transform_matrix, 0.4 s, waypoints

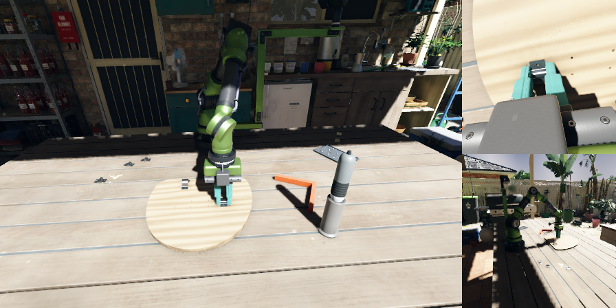R 428 35 26, 0 -1 -100, -3 -100 1, 20. Camera 906 29 422, -88 5 -47, 7 100 -2
matrix: 0.999 -0.033 0.000 0.428 -0.033 -0.999 -0.007 0.035 0.000 0.007 -1.000 0.026; gripper: 0.020

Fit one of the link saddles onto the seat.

gripper: 0.035
